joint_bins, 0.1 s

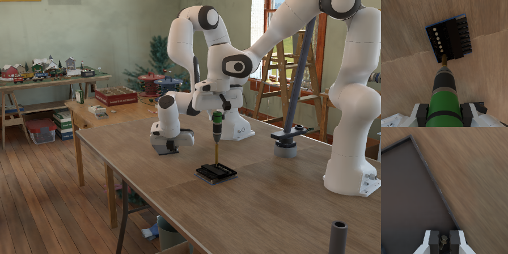R joints 0 21 10 147 -33 37 -9, 411 -311 19, -27 -32 -91, -77 64 0, 12. L joints 29 -3 23 138 1 44 -54, 365 -21 232, 2 0 -100, 97 -26 2, 35. Camera 1202 1146 635, -50 -82 -30, -85 52 -2

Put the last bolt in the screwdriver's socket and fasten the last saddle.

128 128 128 128 128 128 128 0 128 128 128 128 128 128 128 0
